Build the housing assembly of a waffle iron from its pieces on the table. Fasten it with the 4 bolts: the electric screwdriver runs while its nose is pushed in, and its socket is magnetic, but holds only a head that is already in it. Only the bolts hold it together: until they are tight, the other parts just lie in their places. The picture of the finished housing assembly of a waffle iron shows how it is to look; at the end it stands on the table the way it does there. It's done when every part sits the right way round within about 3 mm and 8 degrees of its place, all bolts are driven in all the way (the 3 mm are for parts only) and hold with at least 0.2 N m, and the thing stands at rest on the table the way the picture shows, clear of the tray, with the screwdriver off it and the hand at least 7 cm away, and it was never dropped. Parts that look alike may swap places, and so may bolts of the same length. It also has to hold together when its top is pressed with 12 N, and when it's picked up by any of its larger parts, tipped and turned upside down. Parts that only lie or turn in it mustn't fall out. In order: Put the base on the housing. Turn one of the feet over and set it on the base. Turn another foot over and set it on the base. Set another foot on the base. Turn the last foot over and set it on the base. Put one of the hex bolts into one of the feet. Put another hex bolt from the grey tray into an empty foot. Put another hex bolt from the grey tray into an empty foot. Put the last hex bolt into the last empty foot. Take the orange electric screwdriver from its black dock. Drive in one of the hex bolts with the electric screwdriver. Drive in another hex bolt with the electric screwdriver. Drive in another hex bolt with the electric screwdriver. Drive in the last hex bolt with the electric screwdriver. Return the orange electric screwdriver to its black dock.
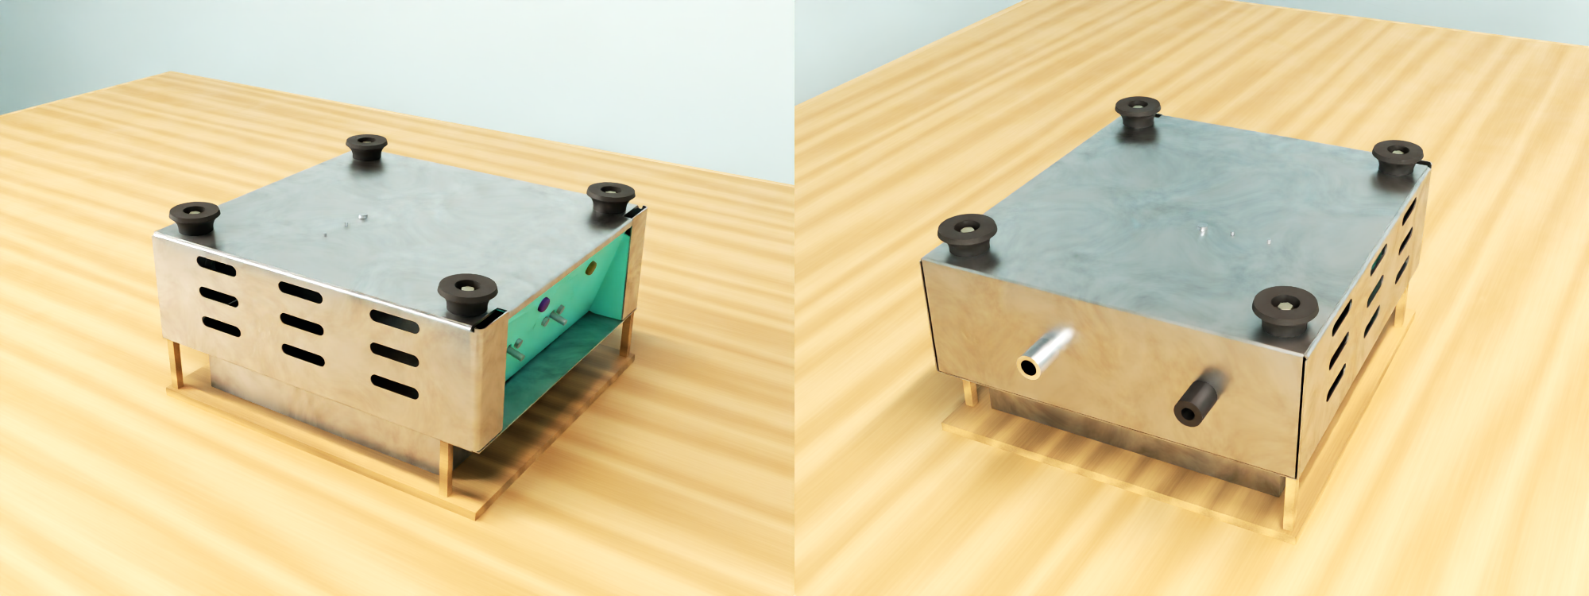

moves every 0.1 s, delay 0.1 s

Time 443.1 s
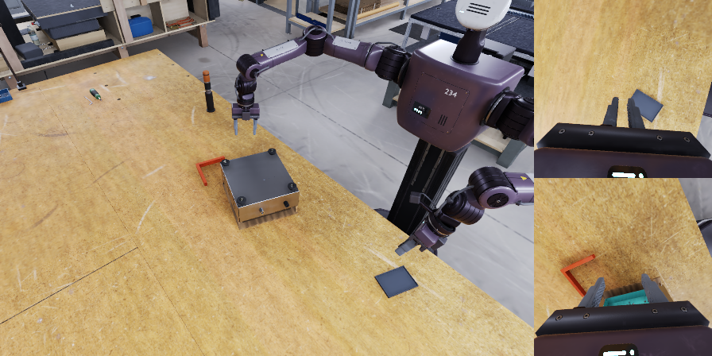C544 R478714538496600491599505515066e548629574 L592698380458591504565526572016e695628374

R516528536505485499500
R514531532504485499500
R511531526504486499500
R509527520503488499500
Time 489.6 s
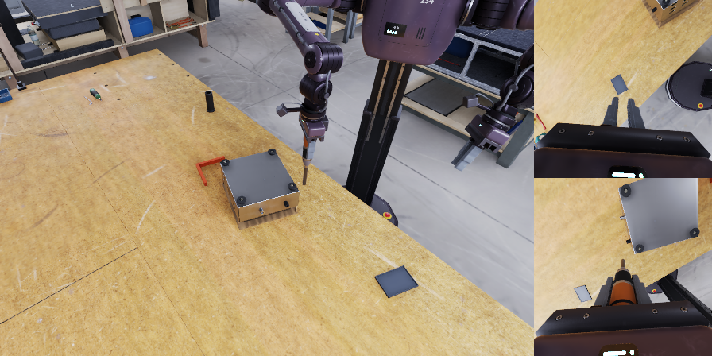C544 R531662442500600500485500599032e507570509 L624647410461591483520526594016e717576457

hold
hold
hold
hold
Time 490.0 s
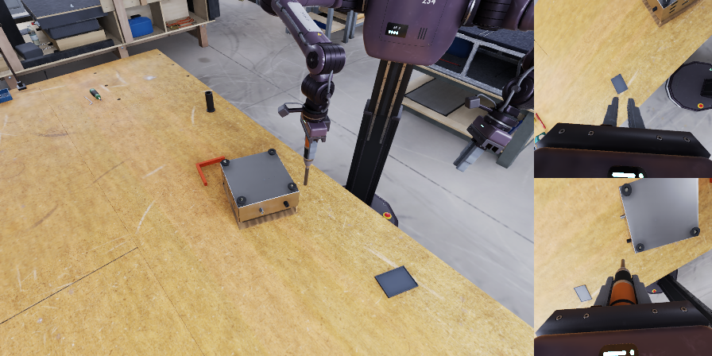C544 R531662442500600500485500599032e507570509 L625647410461591483520526594016e717576457

hold
hold
hold
hold
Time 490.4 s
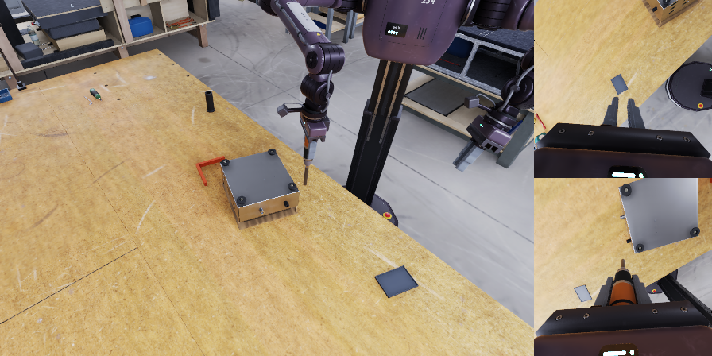C544 R531662442500600500485500599032e507570509 L625647410461591483520526594016e717576457

hold
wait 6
R497499502
R492500502e502495499
R483502502
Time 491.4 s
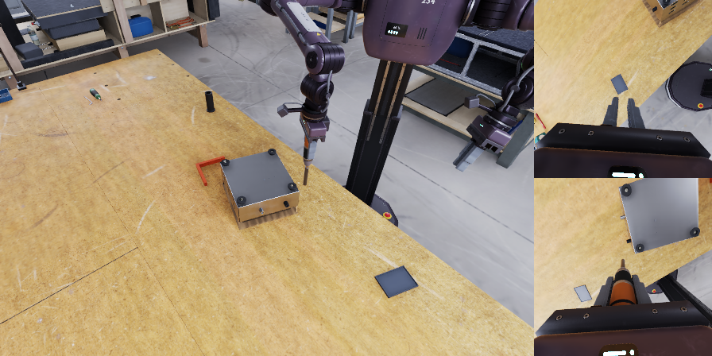C544 R530662442500600500485500599032e507569509 L625647410461591483520526594016e717576457

R472502502e498497503
R463505503
R455507502499500500500
R451509502
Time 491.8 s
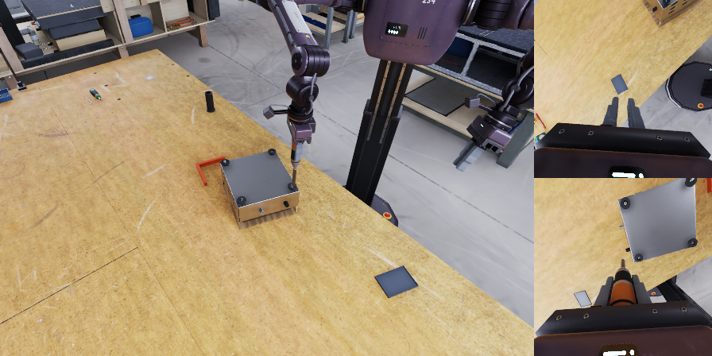C544 R516664442500600500485500599032e505569512 L625647410461591483520526594016e717576456

R451510502
R454509501
R458509502
R466508502
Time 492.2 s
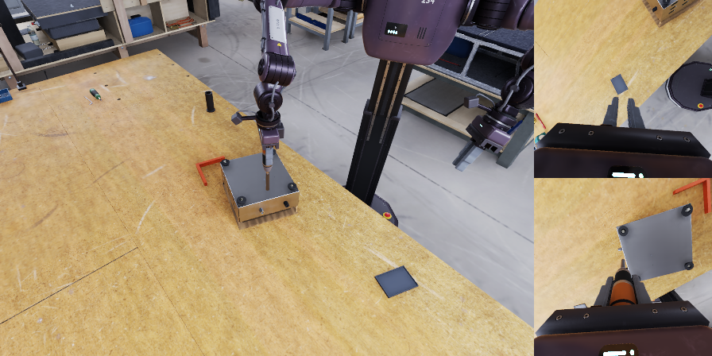C544 R495669442500600500485500599032e504573512 L624647410461591483520526594016e717576457

R475507503
R484506502
R493504502
R499502502
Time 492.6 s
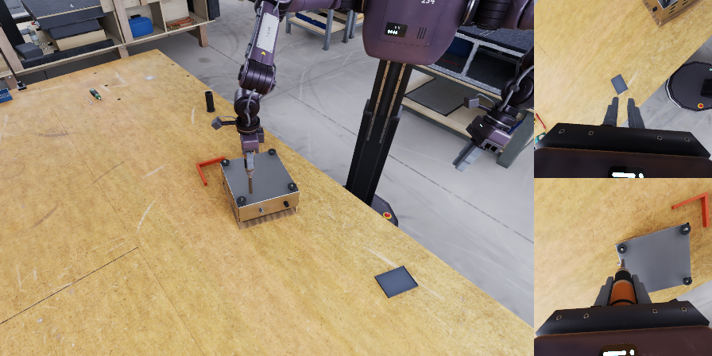C544 R484673442500600500485500599032e505576510 L624647410461591483520526594016e717576457

hold
hold
hold
hold
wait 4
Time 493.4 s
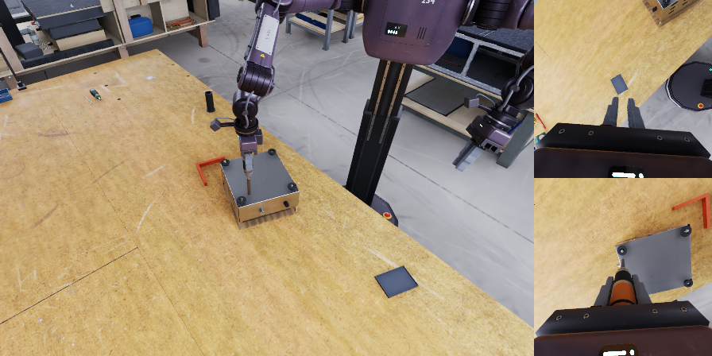C544 R484674442500600500485500599032e505576510 L624647410461591483520526594016e717576457

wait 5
R499499501
R496499501
R493499500
R490500500
R490500500
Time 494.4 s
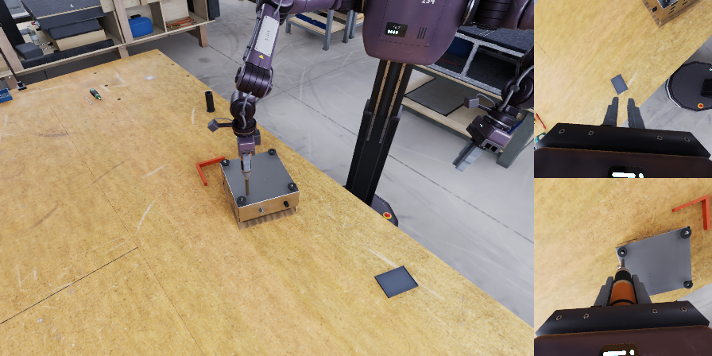C544 R482674442500600500485500599032e506577508 L624647410461591483520526594016e717576457

R492501500
R495502501
R497502502e507512492
R499501502
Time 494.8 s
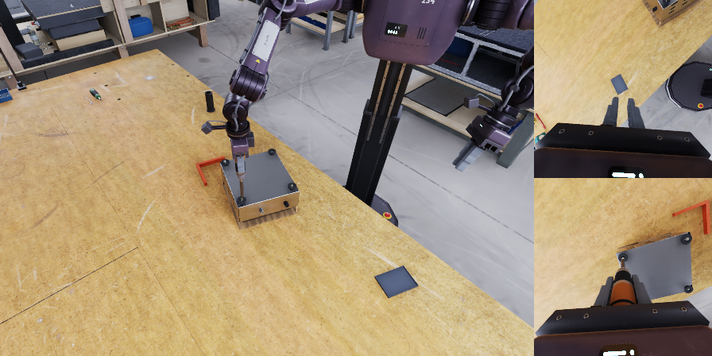C544 R478676441500600500485500599032e508580506 L624647410461591483520526594016e717575457

R501501503
hold
hold
R501498502
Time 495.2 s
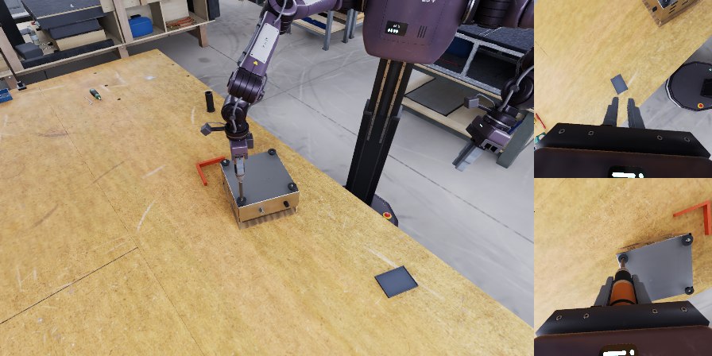C544 R478677441500600500485500599032e508581506 L624647410461591483520526594016e717575456

hold
hold
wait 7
R502500503
R502502503
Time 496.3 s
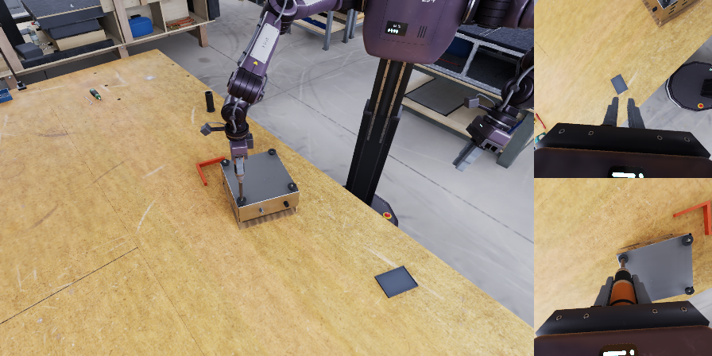C544 R478677441500600500485500599032e508581506 L624647410461591483520526594016e717575456

R502503503
R502502503
R501502503
R501501502
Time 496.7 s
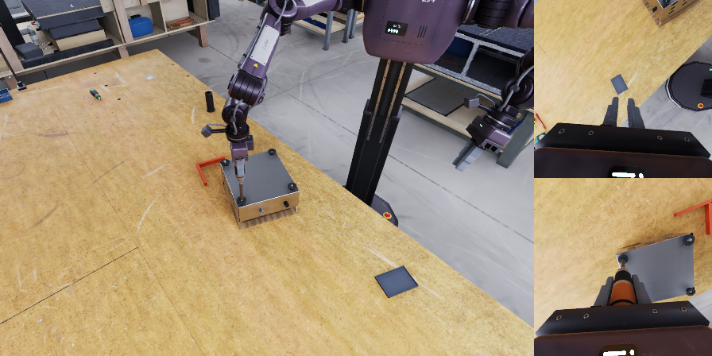C544 R478678441500600500485500599032e509582506 L624647410461591483520526594016e717575456

R501501502
R500501502
hold
R500501501
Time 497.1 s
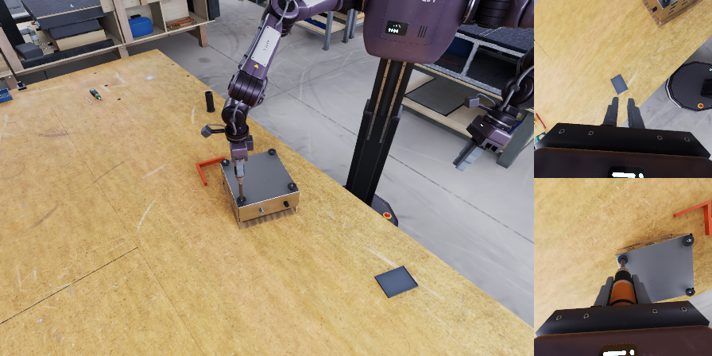C544 R477679441500600500485500599032e509583505 L625647410461591483520526594016e717575456

hold
hold
hold
hold
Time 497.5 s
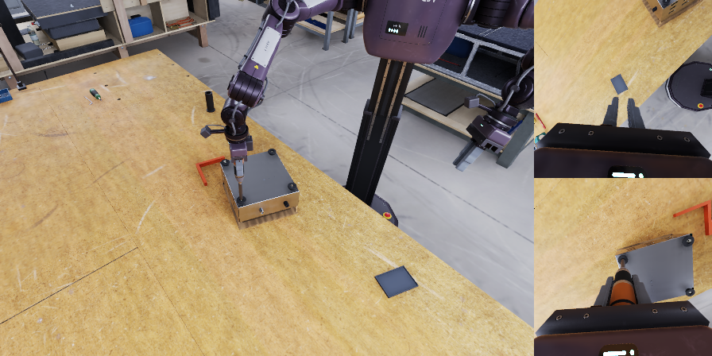C544 R477679441500600500485500599032e510583505 L624647410461591483520526594016e717575456

hold
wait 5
R501503502
R501505501
R501505501
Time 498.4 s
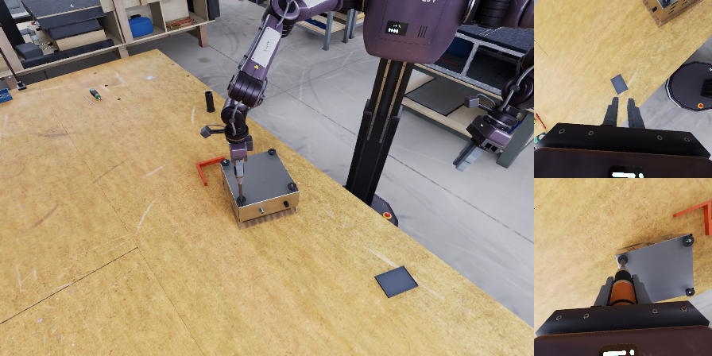C544 R477679441500600500485500599032e510584504 L625647410461591483520526594016e717575456

R502505501
R501504502
R501505502
R501506502
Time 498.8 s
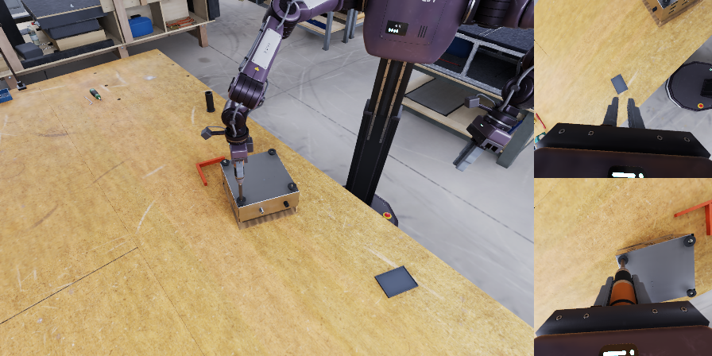C544 R477680441500600500485500599032e510584504 L625647410461591483520526594016e717575456

hold
R501506502
hold
R501507502
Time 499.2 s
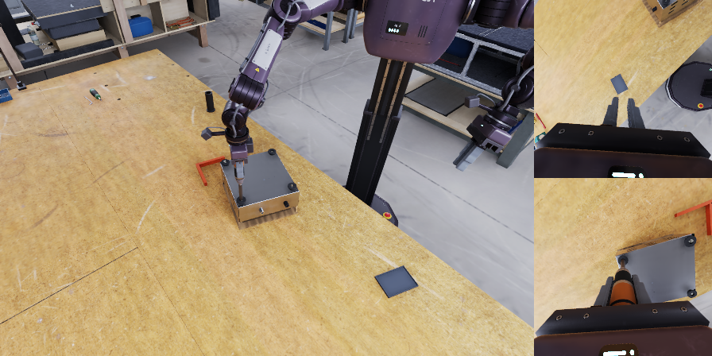C544 R477681441500600500485500599032e511585504 L625647410461591483520526594016e717575456

hold
hold
R501507502
hold
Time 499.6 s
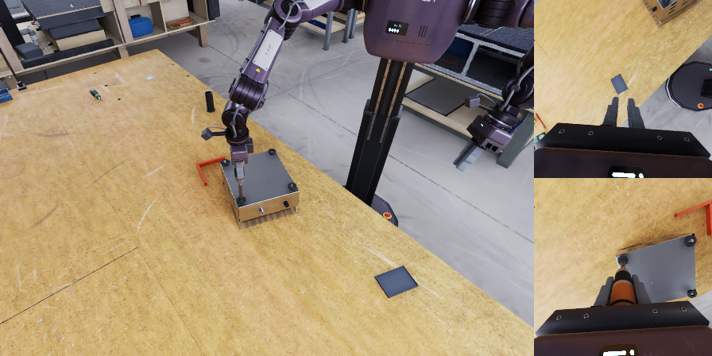C544 R477681441499600500485500599032e511585503 L625647410461591483520526594016e717575456

hold
hold
hold
Re504514497
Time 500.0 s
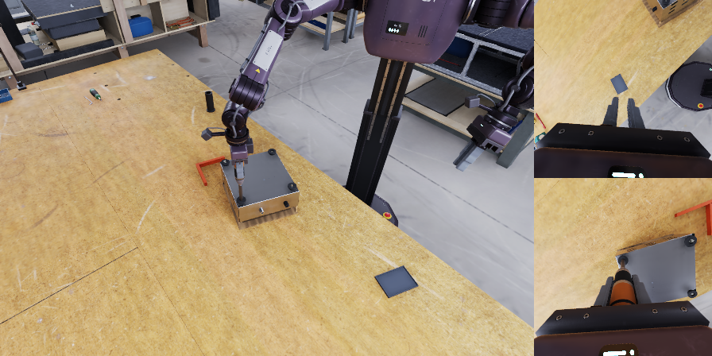C544 R477681441499600500485500599032e511585503 L625647410461591483520526594016e717575456

hold
hold
R501506503
hold
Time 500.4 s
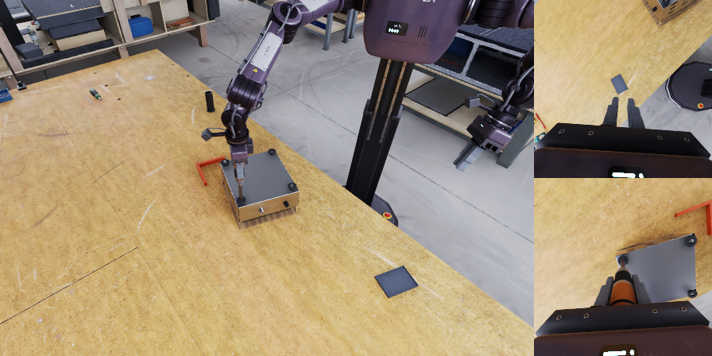C544 R477681441499600500485500599032e511587503 L625647410461591483520526594016e717575456

hold
hold
hold
R501506502
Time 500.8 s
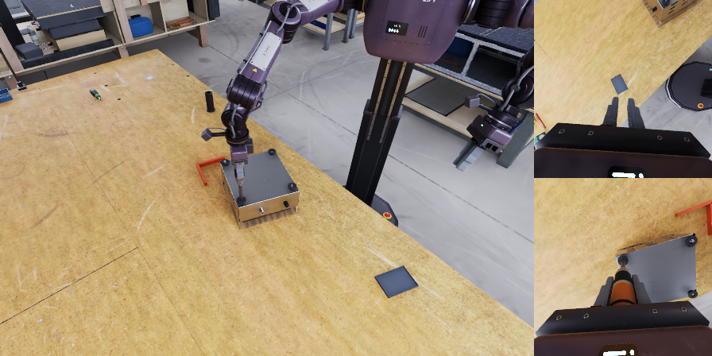C544 R477681441499600500485500599032e511587504 L625647410461591483520526594016e717575456

hold
R501507502
hold
hold
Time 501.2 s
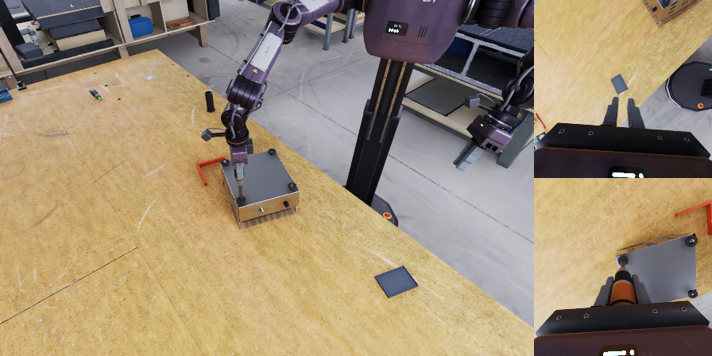C544 R477682441500600500485500599032e512588503 L625647410461591483520526594016e717575456

R501507502
hold
R501508502
hold
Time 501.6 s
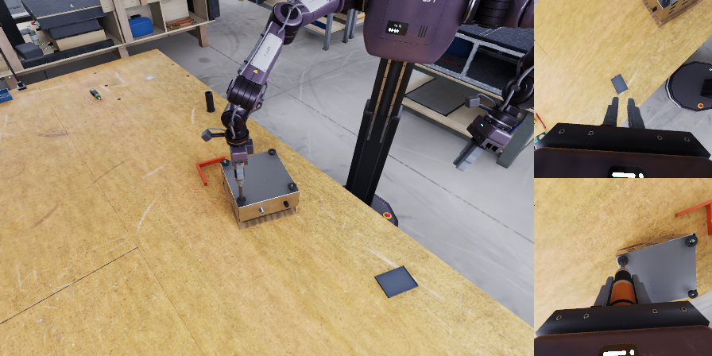C544 R477682441500600500485500599032e512588503 L625647410461591483520526594016e717575456

hold
hold
hold
hold
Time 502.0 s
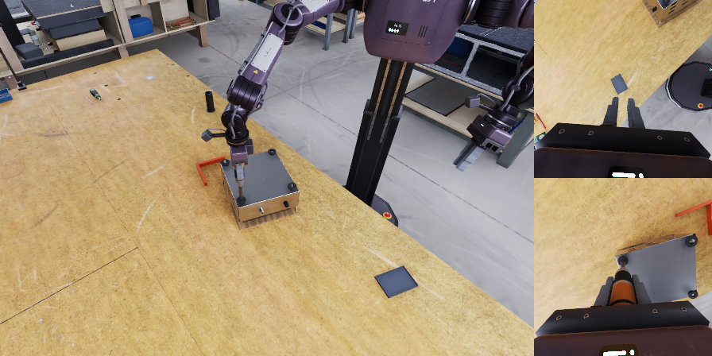C544 R477682441500600500485500599032e512588503 L625647410461591483520526594016e717575456

hold
R501508503
hold
R501507502
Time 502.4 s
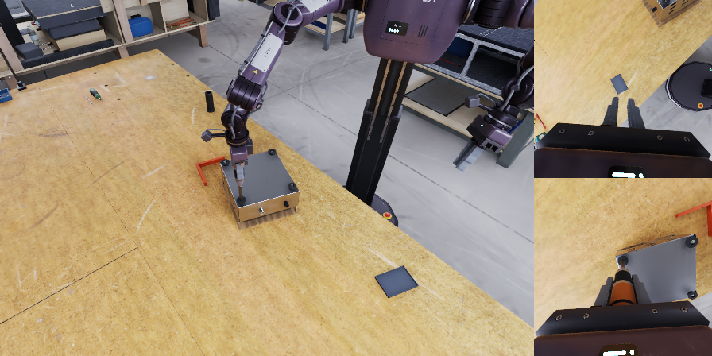C544 R477682441500600500485500599032e512588503 L625647410461591483520526594016e717575456

hold
hold
hold
hold
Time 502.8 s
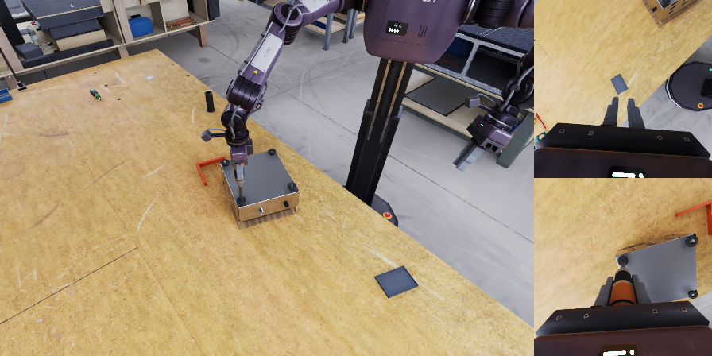C544 R477682441500600500485500599032e512588503 L625647410461591483520526594016e717575456

hold
Re506512497
hold
hold
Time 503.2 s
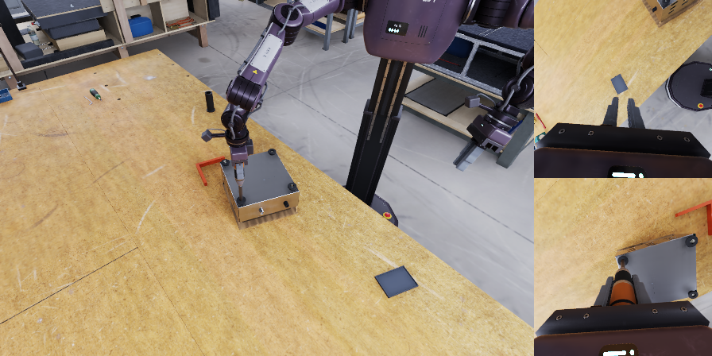C544 R477682441499600500485499599032e513590502 L625647410461591483520526594016e717575456

hold
hold
hold
hold
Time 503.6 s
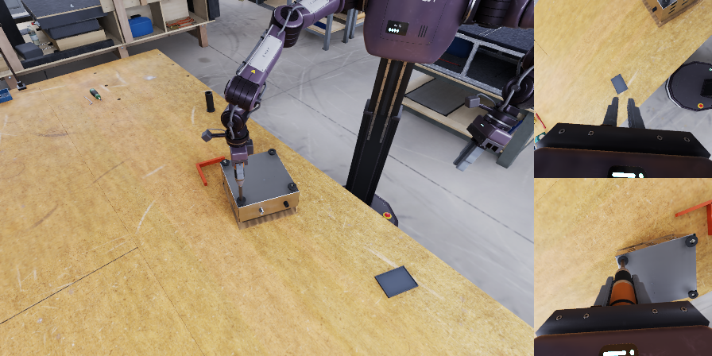C544 R477682441499600500485500599032e513590502 L625647410461591483520526594016e717575456

hold
hold
hold
hold
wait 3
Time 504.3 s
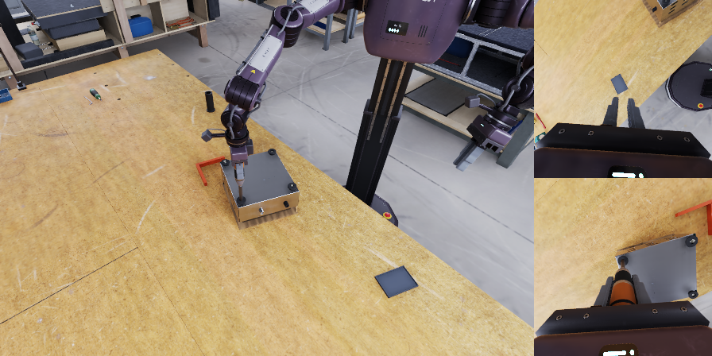C544 R477682441499600500485500599032e513590502 L625647410461591483520526594016e717575456

hold
hold
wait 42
R501506502
R500503502
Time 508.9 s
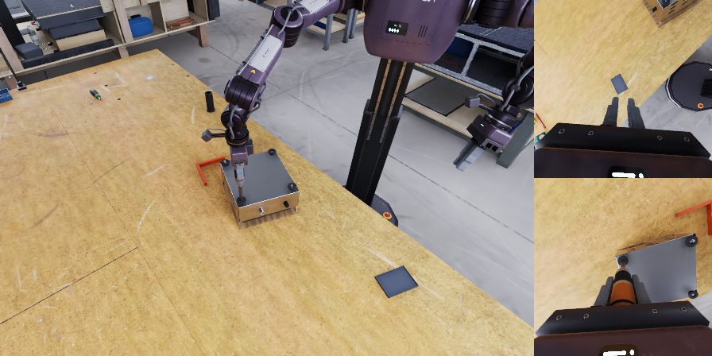C544 R477682441499600500485500599032e513590502 L625647410461591483520526594016e717575456

R500497502
R501489503499499500500
R504481505499497500500
R509471507499495500500
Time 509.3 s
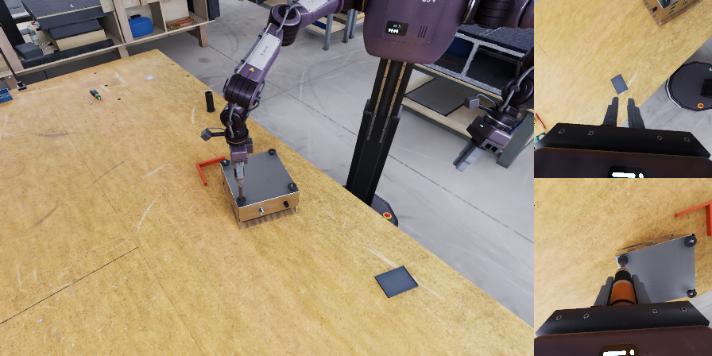C544 R477680441500600500483500599032e509586506 L624647410461591483520526594016e717575456

R518469511500492500500
R528471514500488500500e486476518
R536476516500486500500e488473518 Le496500497
R541483517500486499500
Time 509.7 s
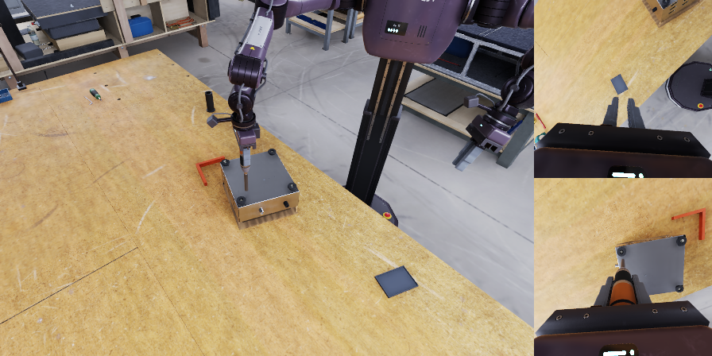C544 R486667445499600499469501595032e500575517 L624646410461591483520527594016e717574456

R544489519501485499500e495484513
R544492519501485500500 Le497500498
R545498521501486500500
R546502521500486499500
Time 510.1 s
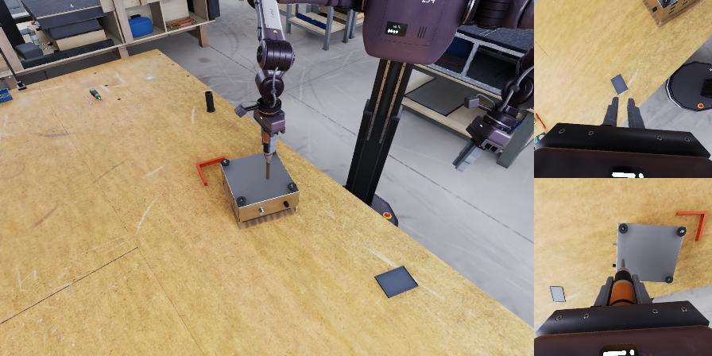C544 R505663453499600500448500586032e497571524 L624647410461591483520526594016e717575456

R542508521500485499500e499501501
R537513517500485499500
R529516513500487499500
R521516510500490500500
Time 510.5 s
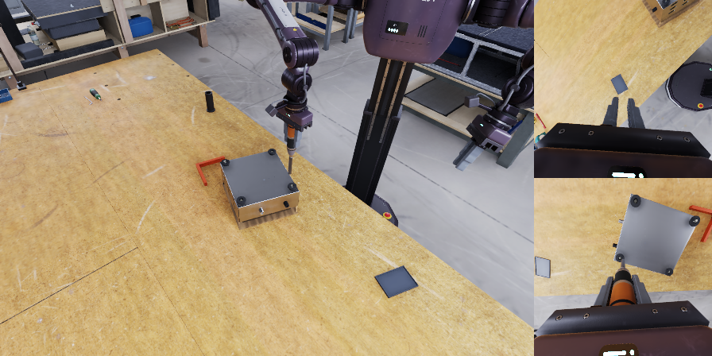C544 R523668461500600500430500572032e497572525 L624647410461591483520526594016e717575456

R512512506500493500500
R505508504
R501503503
hold
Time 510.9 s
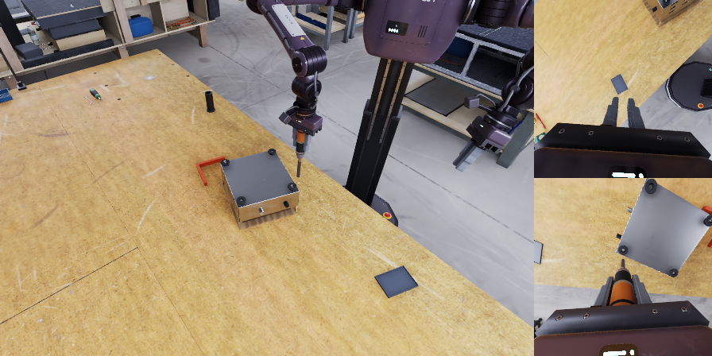C544 R527673463500600500425500566032e497574524 L624647410461591483520526594016e717575456

hold
hold
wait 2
R501499501
hold
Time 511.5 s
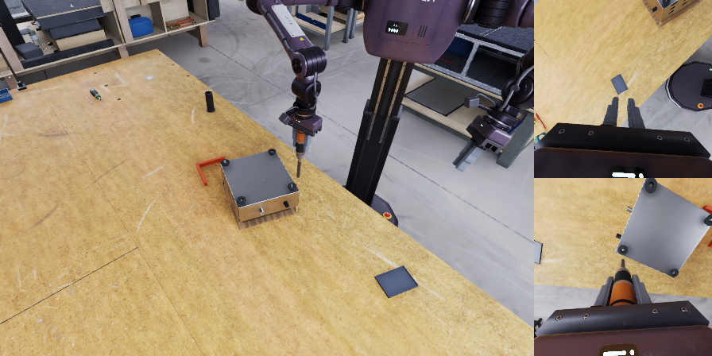C544 R527673463500600500425500566032e497574524 L624647410461591483520526594016e717575456

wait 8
R500499501
R498499500
R496499498
R494500495
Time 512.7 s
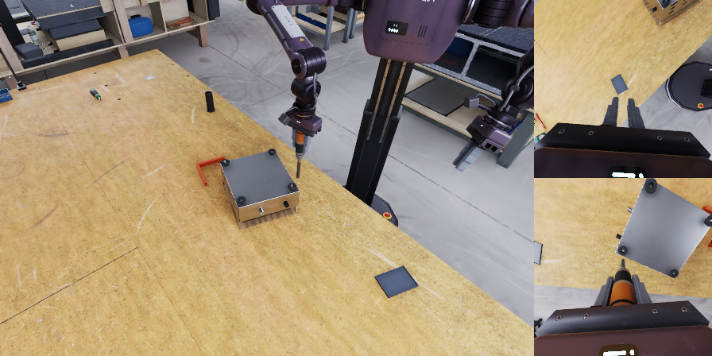C544 R526674462500600500425500566032e497574524 L624647410461591483520526594016e717575456

R493501493
R492501493
R492502494
R494503496
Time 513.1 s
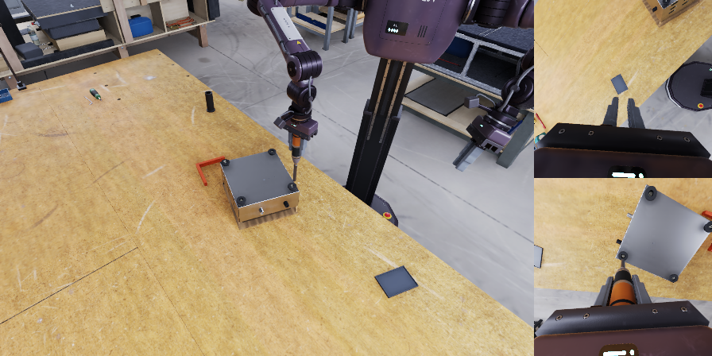C544 R523675459500600500425500566032e498574522 L624647410461591483520526594016e717575456

R497504498
R499503500
R500501502
hold
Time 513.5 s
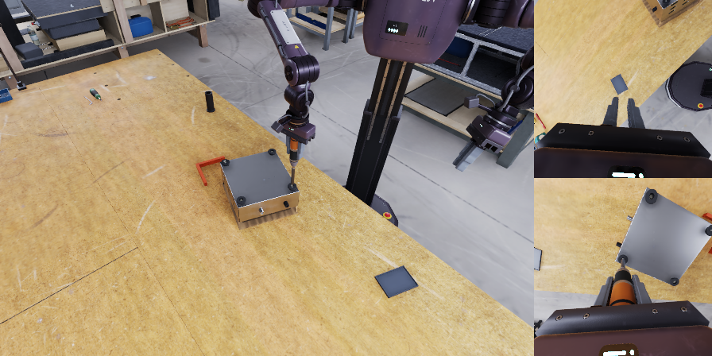C544 R522677458500600500425500566032e498575521 L624647410461591483520526594016e717575456

hold
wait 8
R500500501
R500503500
R501505500
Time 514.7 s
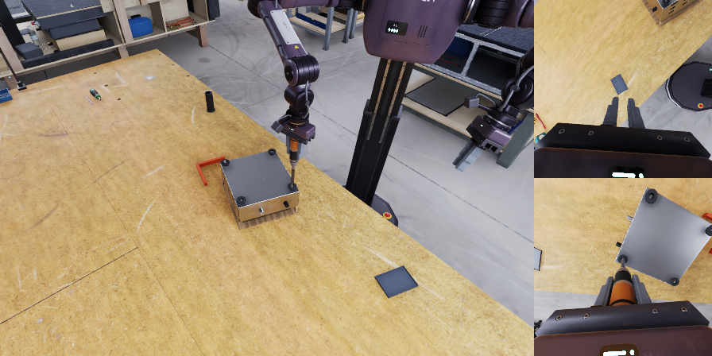C544 R522677458500600500425500566032e498576521 L624647410461591483520526594016e717575456

R501505501
R500505502
R500506502
R500506502
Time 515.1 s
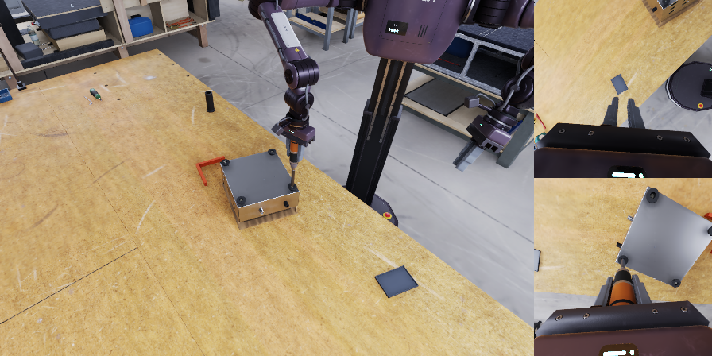C544 R522679457500600500425500566032e499577520 L625647410461591483520526594016e717575456

hold
R499504501
R499505501
R500505502
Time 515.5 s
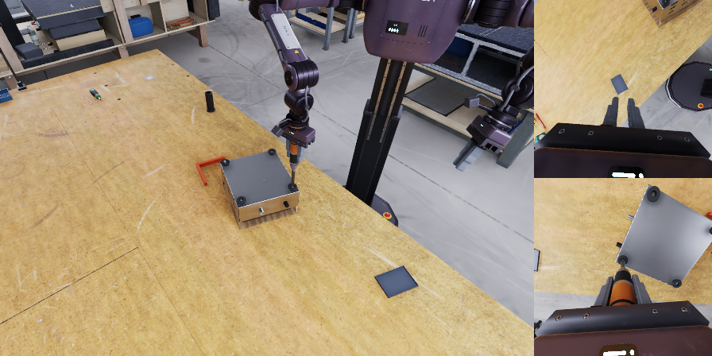C544 R522680457501600500425500566032e499577519 L625647410461591483520526594016e717575456

R500505502
R499506502
R499506502
hold
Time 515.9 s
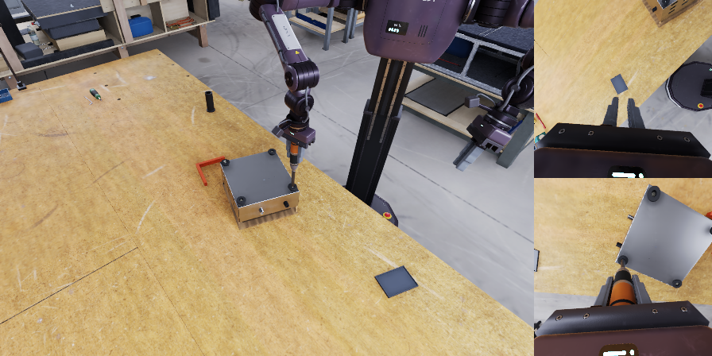C544 R522681457500600500425500566032e499578519 L625647410461591483520526594016e717575456

R499507502
hold
hold
hold
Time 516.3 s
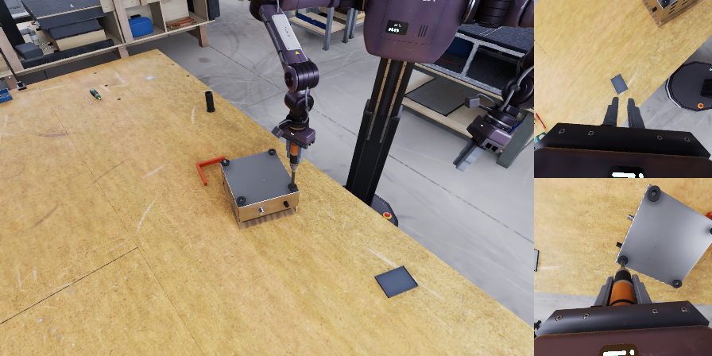C544 R522681457500600500425500566032e499578519 L625647410461591483520526594016e717575456

hold
hold
hold
hold
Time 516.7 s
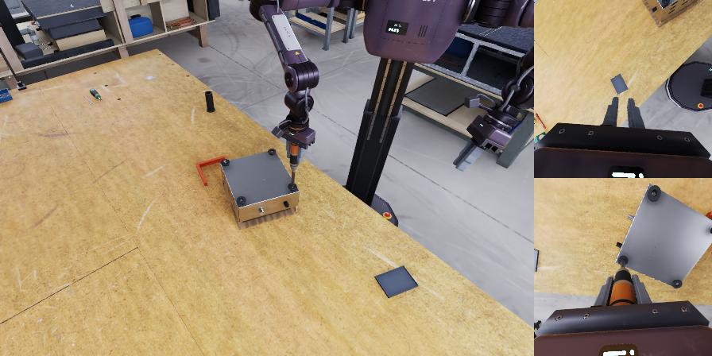C544 R522681457500600500425500566032e499578519 L625647410461591483520526594016e717575456

Re496534509
Le498502499
hold
hold
